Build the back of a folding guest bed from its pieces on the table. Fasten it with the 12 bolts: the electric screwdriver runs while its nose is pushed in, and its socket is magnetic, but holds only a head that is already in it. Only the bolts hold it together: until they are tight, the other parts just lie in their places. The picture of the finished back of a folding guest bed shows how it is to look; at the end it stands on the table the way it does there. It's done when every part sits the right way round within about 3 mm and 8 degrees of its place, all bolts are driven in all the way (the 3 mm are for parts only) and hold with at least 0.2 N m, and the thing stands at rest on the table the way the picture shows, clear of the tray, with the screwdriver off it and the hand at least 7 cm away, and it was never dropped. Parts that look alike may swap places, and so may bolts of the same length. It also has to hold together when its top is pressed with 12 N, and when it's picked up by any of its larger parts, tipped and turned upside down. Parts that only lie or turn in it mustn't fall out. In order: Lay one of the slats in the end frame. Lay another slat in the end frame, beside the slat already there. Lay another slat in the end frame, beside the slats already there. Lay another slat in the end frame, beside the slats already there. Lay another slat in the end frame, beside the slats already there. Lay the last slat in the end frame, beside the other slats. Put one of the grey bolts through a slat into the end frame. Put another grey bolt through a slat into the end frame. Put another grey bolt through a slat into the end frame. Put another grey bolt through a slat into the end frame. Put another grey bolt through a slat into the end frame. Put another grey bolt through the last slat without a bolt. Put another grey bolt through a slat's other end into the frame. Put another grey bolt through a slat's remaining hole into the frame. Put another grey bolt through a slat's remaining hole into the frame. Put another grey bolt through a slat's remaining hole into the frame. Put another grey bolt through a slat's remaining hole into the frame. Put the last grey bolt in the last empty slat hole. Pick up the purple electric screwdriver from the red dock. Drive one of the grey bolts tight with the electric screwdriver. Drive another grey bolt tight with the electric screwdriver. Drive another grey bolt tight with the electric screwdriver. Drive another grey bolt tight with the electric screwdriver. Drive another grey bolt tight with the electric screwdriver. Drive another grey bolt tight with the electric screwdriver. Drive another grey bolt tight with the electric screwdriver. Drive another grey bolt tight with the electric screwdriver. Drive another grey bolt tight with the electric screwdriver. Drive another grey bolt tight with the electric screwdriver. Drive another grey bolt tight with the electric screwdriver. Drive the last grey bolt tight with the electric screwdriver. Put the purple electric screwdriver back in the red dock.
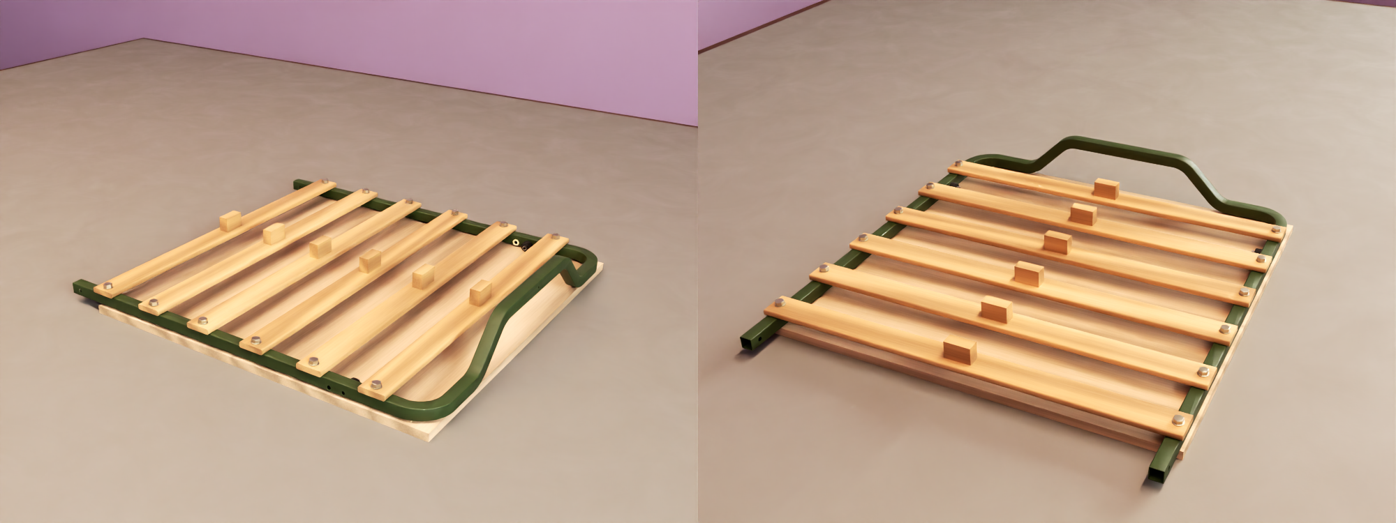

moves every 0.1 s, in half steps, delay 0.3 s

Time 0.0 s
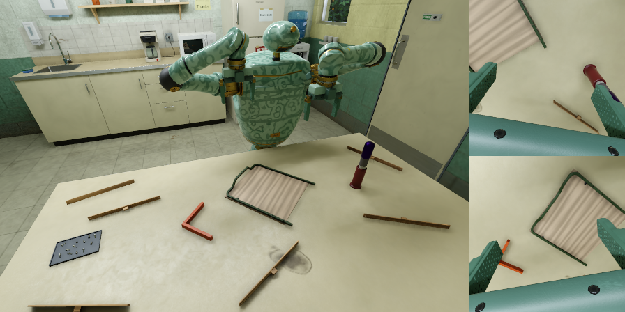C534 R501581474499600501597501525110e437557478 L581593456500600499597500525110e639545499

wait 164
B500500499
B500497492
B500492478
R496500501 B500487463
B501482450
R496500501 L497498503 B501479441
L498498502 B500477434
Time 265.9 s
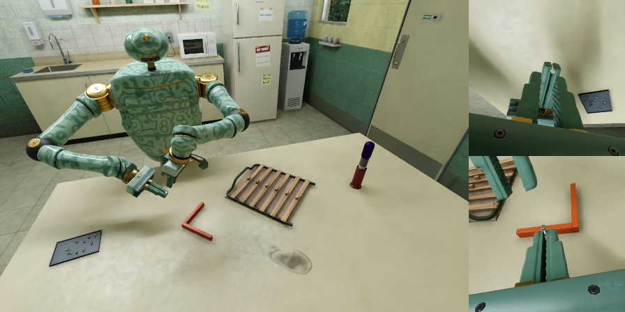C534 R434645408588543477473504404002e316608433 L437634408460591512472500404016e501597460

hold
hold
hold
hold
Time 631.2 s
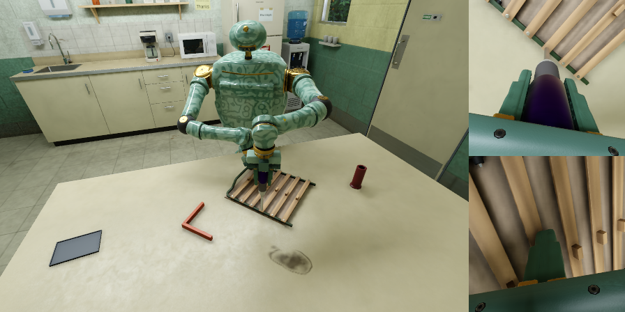C534 R530667455541587473572450451000e440616498 L522634407500600500599500490036e578583452

L502508500
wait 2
L502504500
L502498500
L502488500
L502480500
L495472505
L482476512
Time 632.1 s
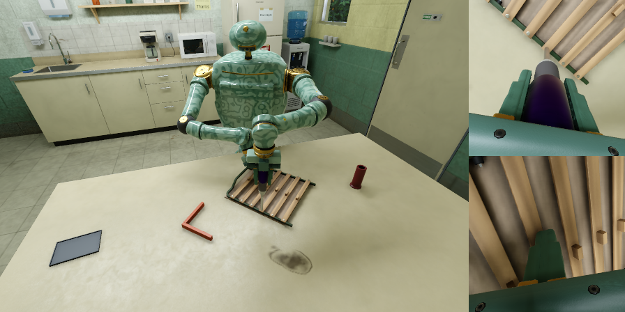C534 R530667455541587473572450451000e440616497 L522633407500600500599500490036e578582452

L468488522
L459496528
L465504524
L475510518
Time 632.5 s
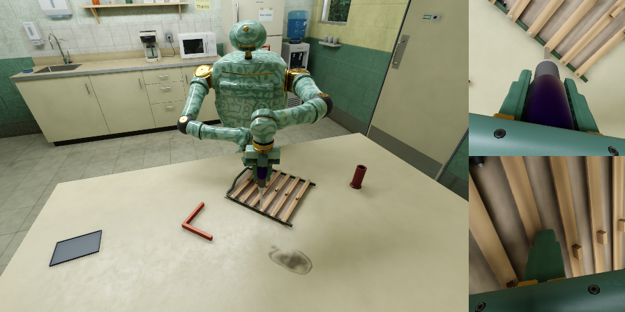C534 R530667455541587473572451451000e440616497 L519629409500600499599500490036e576579452

L488510509
L497506503
hold
hold
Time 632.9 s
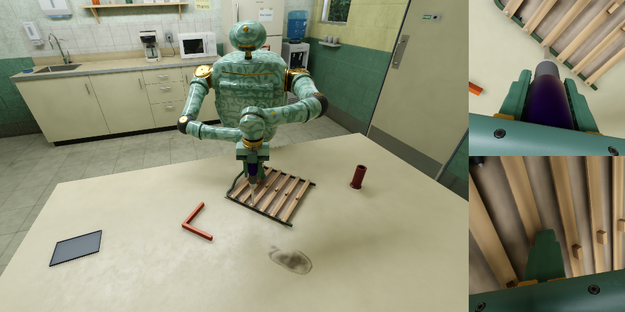C534 R530667455541587473572450451000e440616497 L512630414500600500599499490036e573580452

hold
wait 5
L500502500
L500506500
L502508500
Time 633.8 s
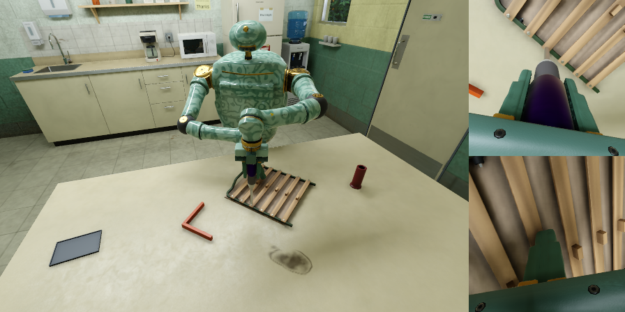C534 R530667455541587473572451451000e440616497 L512631414500600500599500490036e573580452

L502508500
L502510500
L500504500500506500500
L500504500500520500500
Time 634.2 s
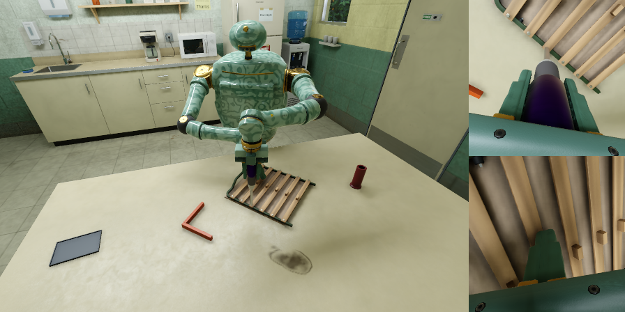C534 R530667455541587473572450451000e440616498 L512632414500600499599500489036e573581452

L502506500500532500500
L502508500500536500500
L502506500500536500500
L500506500500536498500
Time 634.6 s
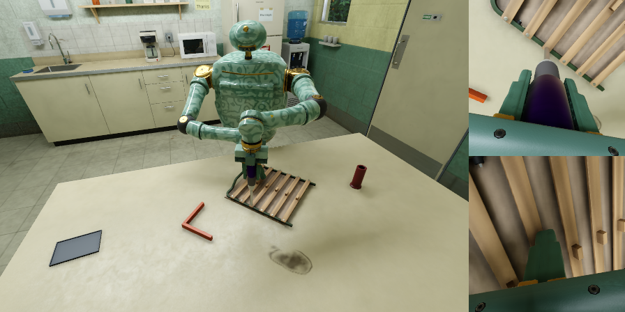C534 R530667455541587473572450451000e440616498 L512633414500600499597500476036e573582452

L500506500500538498500
L502506498500538500500
L502508498500536500500
L502506500500536500500
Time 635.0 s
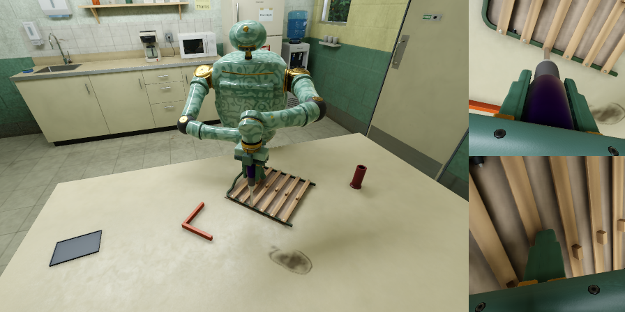C534 R530667455541587473572450451000e440616498 L512633414501600499587499450036e573584452

L502506500500536500500
L502506498500536500500
L500508498500536500500
L500508500500538500500
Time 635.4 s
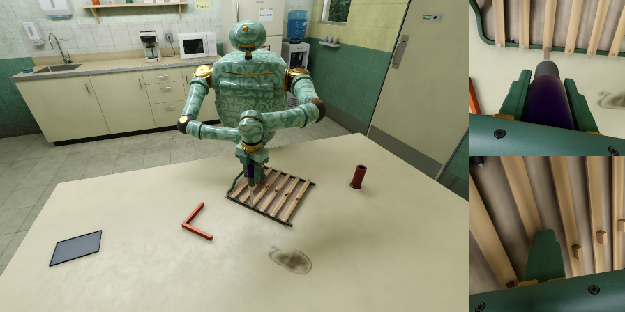C534 R530667455541587473572450451000e440616497 L512633414500600499570499428036e573585453

L502506500500532500500
L502504500500516500500
hold
hold
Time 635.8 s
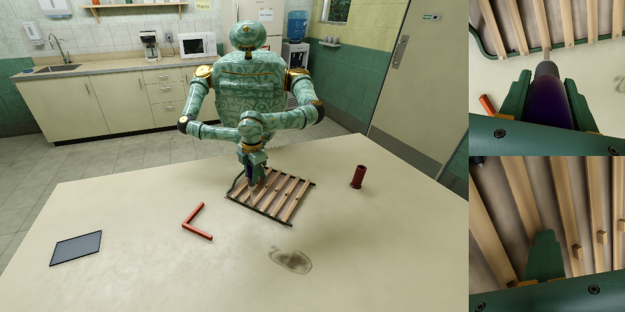C534 R530667455541587473572450451000e440616497 L512633414501600500549499413036e572587453

hold
hold
L502506500
hold
